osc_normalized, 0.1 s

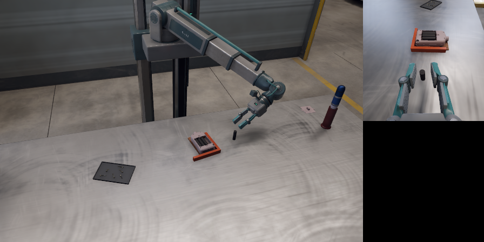R 660 195 88, 22 -85 -48, -97 -25 0, 30. Base. Camera 1572 -325 888, -76 21 -62, 26 97 1

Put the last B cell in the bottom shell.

[-0.002, 0.025, -0.057, -0.049, -0.015, 0.000, 0.28, 0.000, 0.000, 0.000]
